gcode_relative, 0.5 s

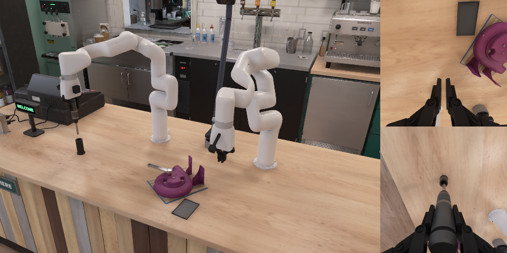R 406 -656 299, 1 -2 -100, -99 15 -1, 32. L 451 211 234, 0 0 -100, -13 -99 0, 8. Camera 1584 590 962, -81 -38 -44, -43 90 0

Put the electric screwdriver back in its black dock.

T1 G91 G1 X1.9 Y0.9 Z-37.0 A0.0 B0.0 C0.0 S0.5
T2 G91 G1 X0.0 Y-0.1 Z0.0 A0.0 B0.0 C0.0 S9.0
